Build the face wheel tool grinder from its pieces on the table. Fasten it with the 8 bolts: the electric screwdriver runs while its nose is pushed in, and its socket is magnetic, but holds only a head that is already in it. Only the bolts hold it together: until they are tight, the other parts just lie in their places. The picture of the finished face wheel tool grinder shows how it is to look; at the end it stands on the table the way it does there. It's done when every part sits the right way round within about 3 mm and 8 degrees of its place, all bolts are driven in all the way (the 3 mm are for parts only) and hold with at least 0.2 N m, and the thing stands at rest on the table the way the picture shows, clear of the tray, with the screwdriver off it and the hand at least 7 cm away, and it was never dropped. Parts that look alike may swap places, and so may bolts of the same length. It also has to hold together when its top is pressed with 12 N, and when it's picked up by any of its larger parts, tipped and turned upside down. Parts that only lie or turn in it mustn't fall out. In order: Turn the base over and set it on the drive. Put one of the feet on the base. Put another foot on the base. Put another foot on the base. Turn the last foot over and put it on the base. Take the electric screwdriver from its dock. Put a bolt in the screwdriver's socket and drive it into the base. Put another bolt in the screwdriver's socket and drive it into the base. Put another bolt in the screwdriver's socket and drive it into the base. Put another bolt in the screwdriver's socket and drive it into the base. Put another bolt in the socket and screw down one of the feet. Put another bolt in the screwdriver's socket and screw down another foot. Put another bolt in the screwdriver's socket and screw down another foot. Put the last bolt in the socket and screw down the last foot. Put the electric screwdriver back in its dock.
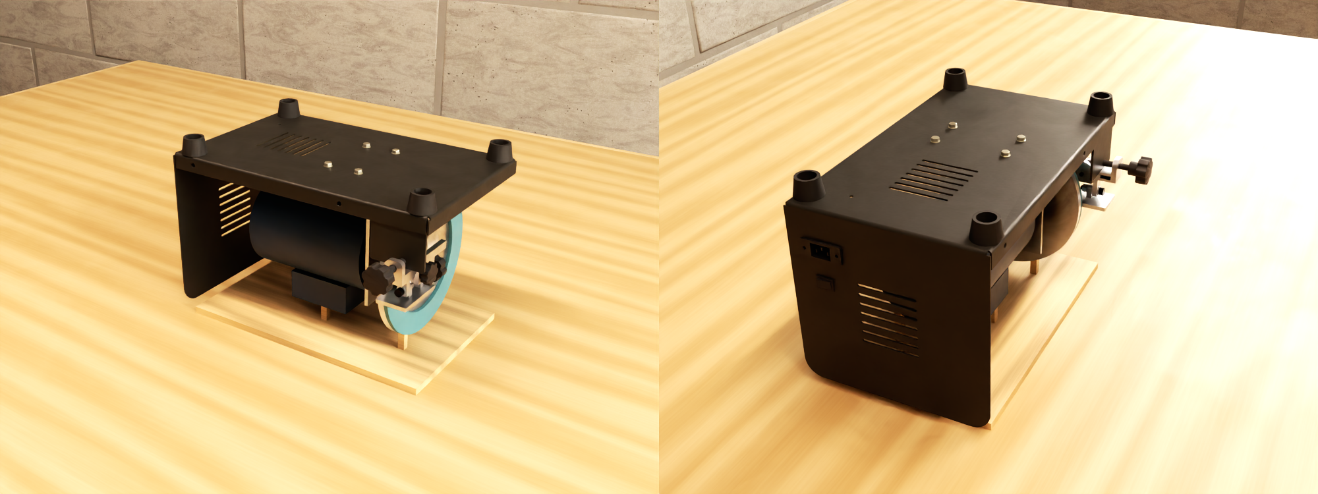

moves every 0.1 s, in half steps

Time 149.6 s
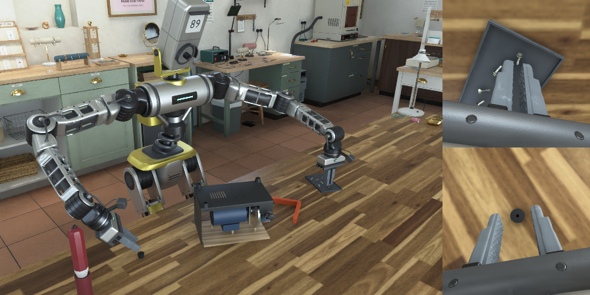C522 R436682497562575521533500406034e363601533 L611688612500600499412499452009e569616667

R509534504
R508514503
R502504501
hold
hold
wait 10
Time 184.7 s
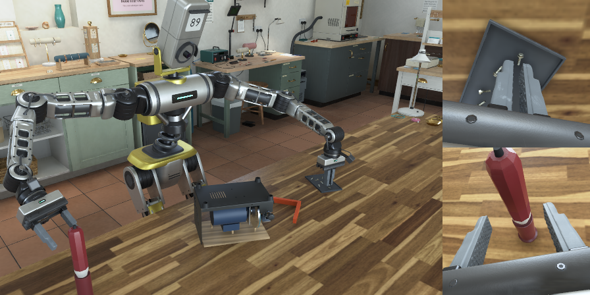C522 R403648457568557453443500418062e351586547 L612688612500600499412499452009e569616667

R520518485499522502500
R533526477499534502500
R535532473500540500500
R530530474500538500500
R524522480499530502500
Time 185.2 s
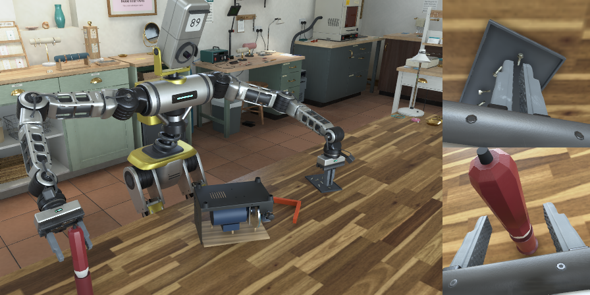C522 R410654451552557436423500437062e355586543 L612688612500600499412499452009e569616667

R519514486499522502500
R512510493500512500500
R503504499500504500460
R500500500500500500460
R500500500502500501460
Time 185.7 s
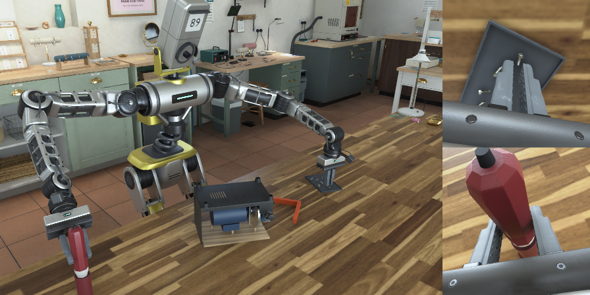C522 R412656450545557431416499445033e358583539 L612688612500600499412499452009e569616667

R500502500502500501490
R500502500500500500490
R499502502500500500490
hold
hold
